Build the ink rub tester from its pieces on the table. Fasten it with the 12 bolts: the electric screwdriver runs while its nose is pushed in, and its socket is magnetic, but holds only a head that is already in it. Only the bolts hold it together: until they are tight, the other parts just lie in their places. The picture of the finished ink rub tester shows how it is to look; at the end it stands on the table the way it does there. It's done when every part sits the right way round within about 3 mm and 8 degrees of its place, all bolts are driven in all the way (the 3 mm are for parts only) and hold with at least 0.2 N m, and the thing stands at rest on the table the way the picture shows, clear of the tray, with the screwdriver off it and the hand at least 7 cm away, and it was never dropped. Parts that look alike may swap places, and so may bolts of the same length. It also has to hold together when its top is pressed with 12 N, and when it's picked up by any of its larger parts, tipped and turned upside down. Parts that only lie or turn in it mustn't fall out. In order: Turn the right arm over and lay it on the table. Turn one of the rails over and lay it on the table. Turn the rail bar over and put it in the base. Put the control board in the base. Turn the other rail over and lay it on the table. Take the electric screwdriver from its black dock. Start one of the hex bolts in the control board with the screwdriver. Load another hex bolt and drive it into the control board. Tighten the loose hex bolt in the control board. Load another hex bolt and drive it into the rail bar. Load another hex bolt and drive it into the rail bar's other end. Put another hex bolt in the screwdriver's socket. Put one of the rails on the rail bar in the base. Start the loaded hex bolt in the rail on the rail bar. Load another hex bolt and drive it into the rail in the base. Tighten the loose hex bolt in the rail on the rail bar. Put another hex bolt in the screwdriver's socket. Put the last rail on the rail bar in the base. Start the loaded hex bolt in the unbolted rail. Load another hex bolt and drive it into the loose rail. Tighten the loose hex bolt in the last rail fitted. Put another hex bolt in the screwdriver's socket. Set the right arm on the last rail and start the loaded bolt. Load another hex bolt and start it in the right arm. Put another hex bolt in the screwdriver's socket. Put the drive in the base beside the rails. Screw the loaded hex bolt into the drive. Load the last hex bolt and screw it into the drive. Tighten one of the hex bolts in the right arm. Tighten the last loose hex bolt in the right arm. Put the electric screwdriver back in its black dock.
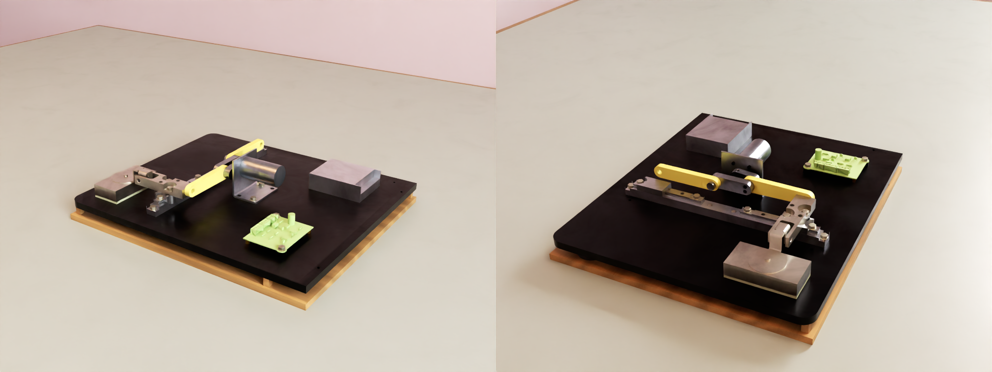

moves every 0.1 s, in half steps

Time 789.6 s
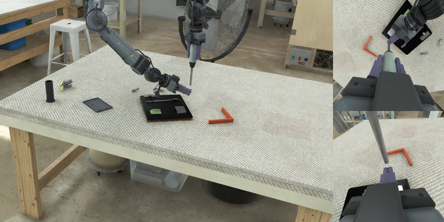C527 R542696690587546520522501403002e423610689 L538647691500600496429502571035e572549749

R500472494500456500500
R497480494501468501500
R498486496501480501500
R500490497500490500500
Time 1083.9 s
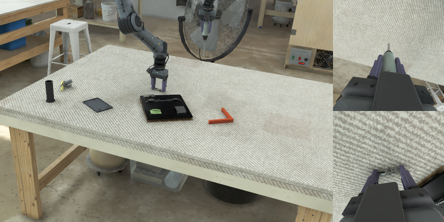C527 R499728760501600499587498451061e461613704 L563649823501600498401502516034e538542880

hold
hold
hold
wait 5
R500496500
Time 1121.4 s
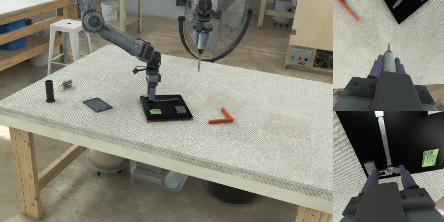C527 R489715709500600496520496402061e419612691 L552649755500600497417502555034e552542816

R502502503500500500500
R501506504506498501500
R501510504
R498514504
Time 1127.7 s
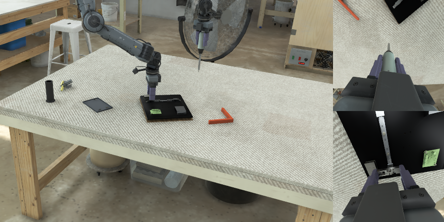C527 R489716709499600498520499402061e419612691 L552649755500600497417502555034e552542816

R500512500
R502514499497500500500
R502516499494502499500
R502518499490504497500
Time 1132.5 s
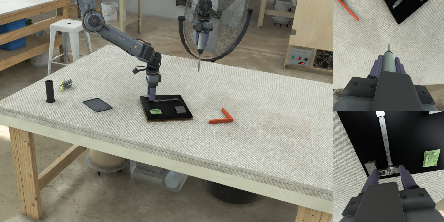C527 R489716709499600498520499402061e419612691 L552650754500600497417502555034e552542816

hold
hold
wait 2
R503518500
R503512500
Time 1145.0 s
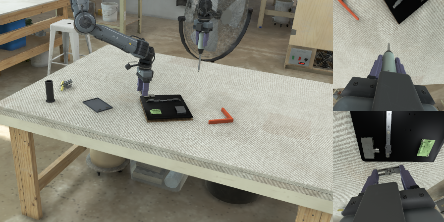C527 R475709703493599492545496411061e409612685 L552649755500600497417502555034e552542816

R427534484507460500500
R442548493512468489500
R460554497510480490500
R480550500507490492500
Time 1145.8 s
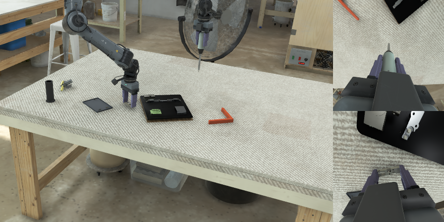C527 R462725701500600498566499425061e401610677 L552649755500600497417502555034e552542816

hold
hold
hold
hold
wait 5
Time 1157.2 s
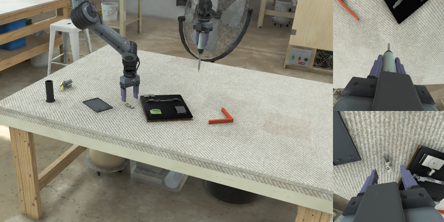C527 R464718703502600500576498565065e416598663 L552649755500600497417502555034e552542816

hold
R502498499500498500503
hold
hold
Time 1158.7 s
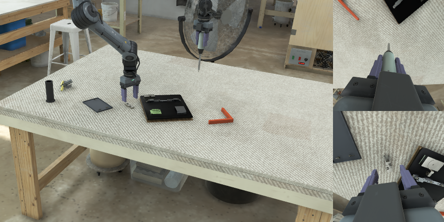C527 R464717702502600500574498567063e416598663 L552649755500600497417502555034e552542816

hold
hold
hold
hold
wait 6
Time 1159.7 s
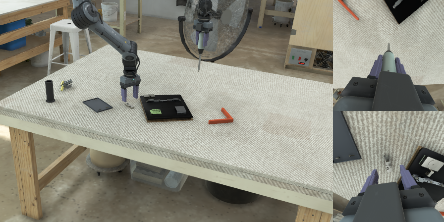C527 R464717702502600500574498567063e416598663 L552649755500600497417502555034e552542816

hold
hold
hold
hold
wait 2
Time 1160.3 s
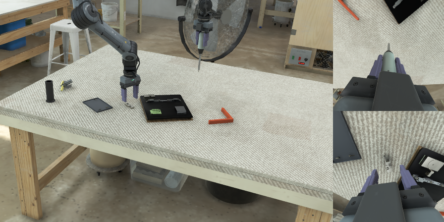C527 R464717702502600500574498567063e416598663 L552649755500600497417502555034e552542816

hold
hold
hold
hold
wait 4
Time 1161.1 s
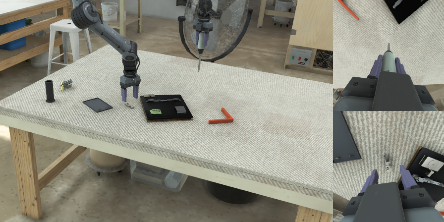C527 R464717702502600500574498567063e416598663 L552649755500600497417502555034e552542816

hold
hold
hold
hold
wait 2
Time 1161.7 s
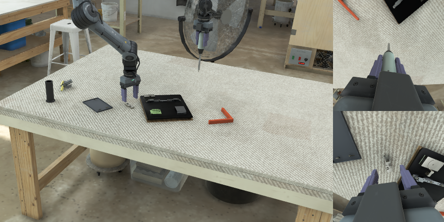C527 R464717702502600500574498567063e416598663 L552649755500600497417502555034e552542816

hold
R500502500500500500490
R498510501
R498518501500500500470
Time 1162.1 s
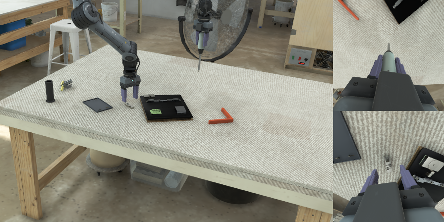C527 R464718703502600500574498567063e416598663 L552649755500600497417502555034e552542816

R501526502
R503532500502500499466
R501530502
R500522500
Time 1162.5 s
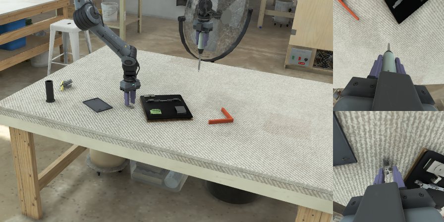C527 R464725703502600501574498567026e418600667 L552649755500600497417502555034e552542816

R502514499
R502510499
R502506499
R500504500
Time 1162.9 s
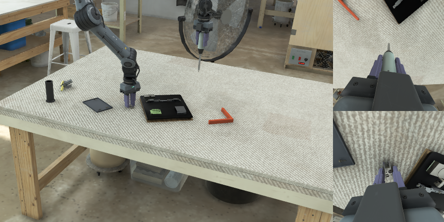C527 R464727703502600501574498567026e418601668 L552649755500600497417502555034e552542816

R500504500
R500504500
hold
hold
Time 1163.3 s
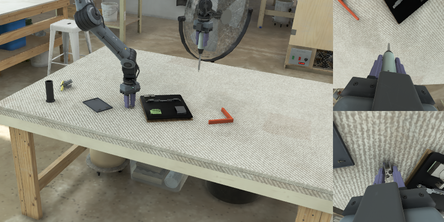C527 R464728703502600501574498567026e418601669 L552649755500600497417502555034e552542816

R500500500501500502474
hold
hold
R502500499
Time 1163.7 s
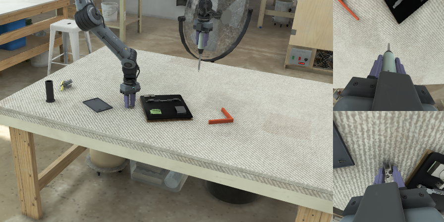C527 R464728703502600502574498567026e418602669 L552649755500600497417502555034e552542816

hold
hold
hold
hold
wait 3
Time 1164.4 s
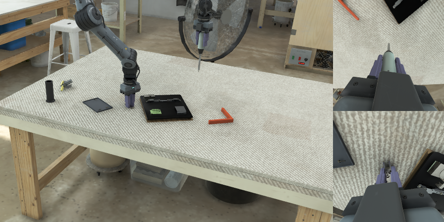C527 R464728703502600501574498567017e419602669 L552649755500600497417502555034e552542816

hold
hold
hold
hold
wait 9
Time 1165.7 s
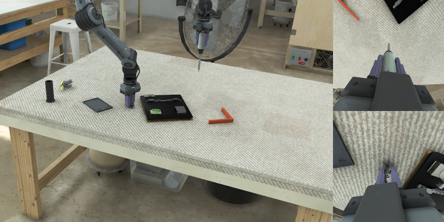C527 R464728703502600501574498567017e419602669 L552649755500600497417502555034e552542816

hold
hold
hold
R500492500
R500482500
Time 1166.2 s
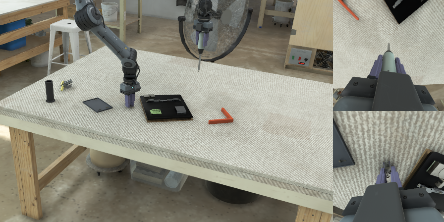C527 R464727703502600501574498567017e418601668 L552649755500600497417502555034e552542816

R506464498498504501500
R512448496500510503500
R529438496502522509500
R548436494502534516500
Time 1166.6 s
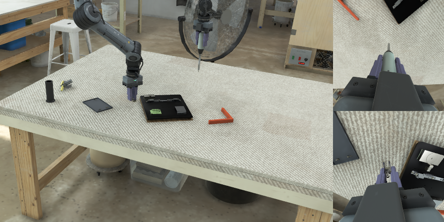C527 R468715702498600502582501557017e418599664 L552650754500600497417502555034e552542816

R565446504501542514500
R571460512499544508500
R575476527496540498500
R583488538495534489500
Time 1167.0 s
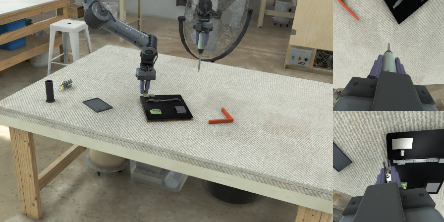C527 R484707705496600502596504529017e428599671 L552649754500600497417502555034e552542816

R566508536496524488500
R537526523496514491500
R514532509498506494500
R504528502
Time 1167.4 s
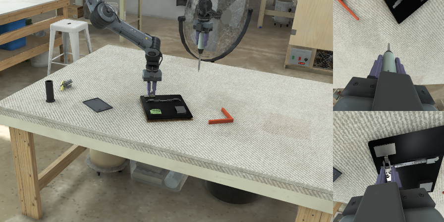C527 R491712709501600500598499520017e433601678 L552649755500600497417502555034e552542816

R502516499
R502504499
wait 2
R500500500
hold
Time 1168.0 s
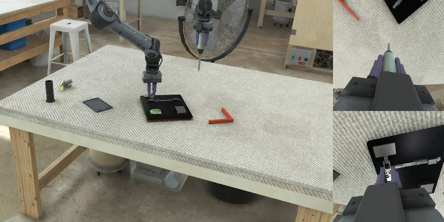C527 R491714709501600500598499520017e433601679 L552649755500600497417502555034e552542816

hold
hold
hold
hold
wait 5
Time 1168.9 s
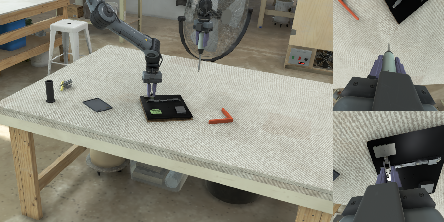C527 R491714709501600500598499520017e433601679 L552649755500600497417502555034e552542816

hold
hold
hold
hold
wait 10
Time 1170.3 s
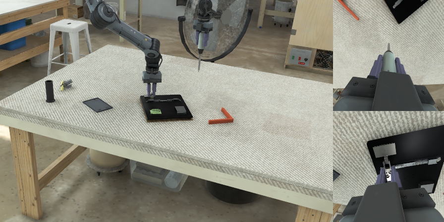C527 R491714709501600500598499520017e433601679 L552649755500600497417502555034e552542816

hold
hold
hold
hold
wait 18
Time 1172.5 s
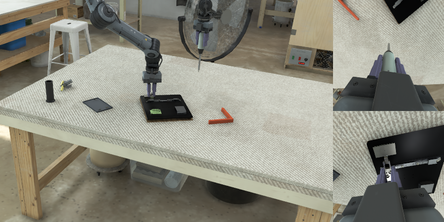C527 R491714709501600500598499520017e433601679 L552649755500600497417502555034e552542816

hold
R500504500
R500508500
R501508502
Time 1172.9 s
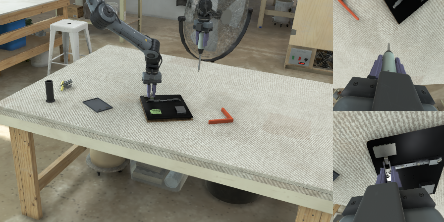C527 R491715709501600500598499520017e433601680 L552649755500600497417502555034e552542816

hold
R502500499500502500500
hold
R499500498
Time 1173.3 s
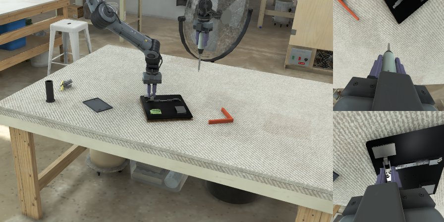C527 R491715709501600500598499519017e433601680 L552649755500600497417502555034e552542816

hold
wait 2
R500502500
R498504501
R498506501
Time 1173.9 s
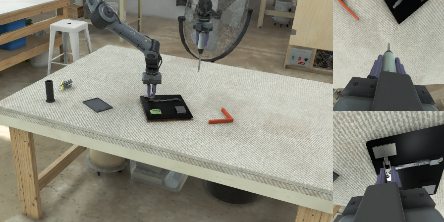C527 R491716709501600500598499519017e433602680 L552649755500600497417502555034e552542816

R501506502
R500506500
R500504500
hold
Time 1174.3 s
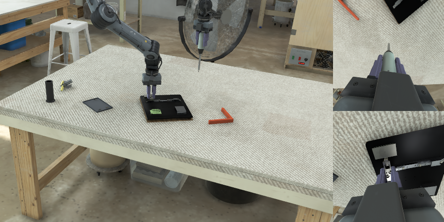C527 R491717709501600500598499519017e433602681 L552649755500600497417502555034e552542816

hold
hold
hold
hold
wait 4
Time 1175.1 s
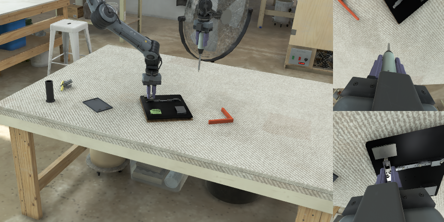C527 R491717709501600500598499519017e433602681 L552649755500600497417502555034e552542816

R502502499
R502504499
R503506500
hold
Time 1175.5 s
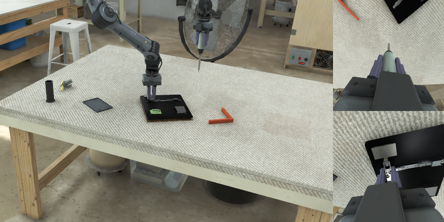C527 R491718709501600500598499519017e434602682 L552649755500600497417502555034e552542816

R501502502
hold
hold
hold
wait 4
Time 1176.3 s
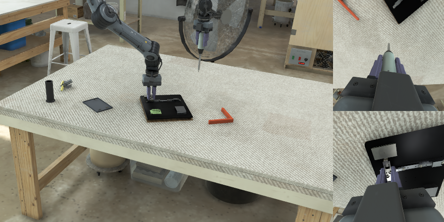C527 R491718709501600500598499519017e434602682 L552649755500600497417502555034e552542816

hold
R502502499
R502504499
R501506502
R501504502
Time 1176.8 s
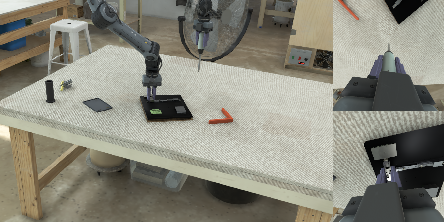C527 R491719709501600500598499519017e434602683 L552649754500600497417502555034e552542816

hold
hold
hold
hold
hold
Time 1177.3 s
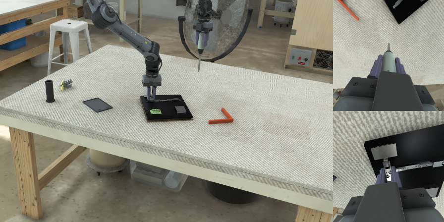C527 R491719709501600500598499519017e434602683 L552650754500600497417502555034e552542816

hold
hold
hold
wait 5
R501504502500500500515
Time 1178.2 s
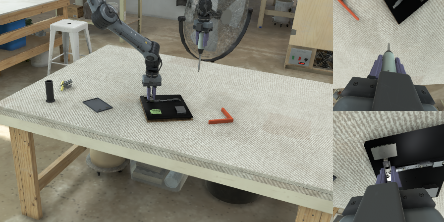C527 R491719709501600500598499519017e434602683 L552649754500600497417502555034e552542816

R501504502500500500508
hold
hold
hold
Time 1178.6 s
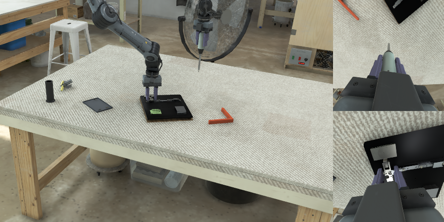C527 R491719709501600500598499519028e434602683 L552649755500600497417502555034e552542816

R499494498
R500484500500500500515
R500470500
R502458499500500500525
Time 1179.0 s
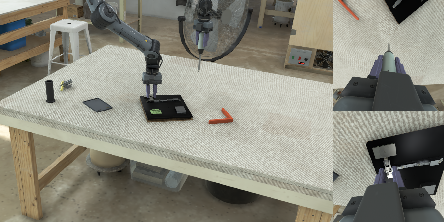C527 R491714709501600500598499519025e433602680 L552649755500600497417502555034e552542816

R502460499
R502468499
R500482500
R502492499
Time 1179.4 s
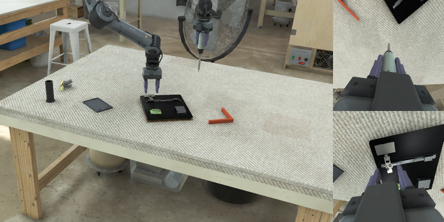C527 R491708709501600500598499519050e432600677 L552649755500600497417502555034e552542816

hold
hold
hold
hold
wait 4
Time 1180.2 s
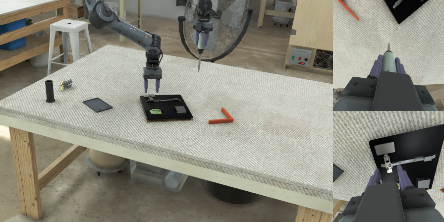C527 R491708709501600500598499519050e432600677 L552649755500600497417502555034e552542816

hold
hold
hold
hold
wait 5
